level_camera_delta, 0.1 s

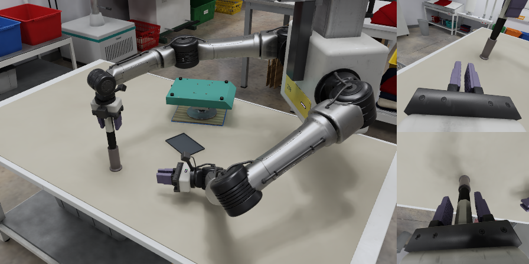R -315 710 1181, 3 99 12, 97 0 -23, 46. L -128 815 1013, -99 5 14, 14 0 99, 12. Base. Camera 899, 0 53 85, 100 1 0

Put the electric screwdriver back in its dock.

R500472499 L500500501
